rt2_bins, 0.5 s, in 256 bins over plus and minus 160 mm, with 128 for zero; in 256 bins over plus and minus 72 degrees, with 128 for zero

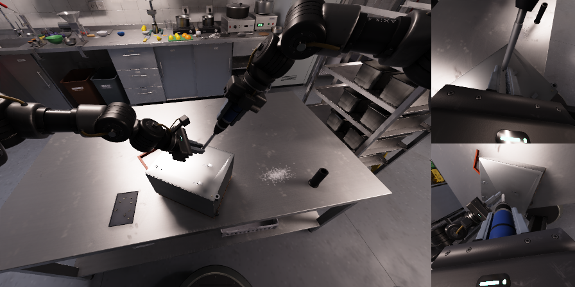R 539 -36 1173, 0 50 -87, 0 -87 -50, 37. L 535 55 1036, 36 -64 -68, -93 -32 -18, 13. Base. Camera 131 0 1496, 68 0 -73, -1 -100 0

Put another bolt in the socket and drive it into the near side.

0 128 126 131 128 128 128 254 128 128 128 128 128 128 226 128 128 128
